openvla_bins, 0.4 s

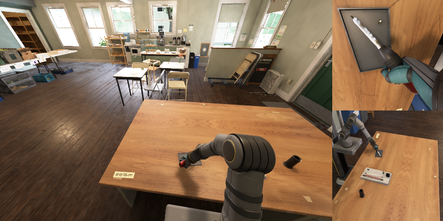R 82 322 727, -68 3 73, 11 99 6, 0, tips 31 55 86, 17 30 60, 4 29 59. Base. Camera 732, 0 -80 -59

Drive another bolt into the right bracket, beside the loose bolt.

138 136 120 130 103 109 0 127 129 127 128 128 128 128 128 128 128 128 128
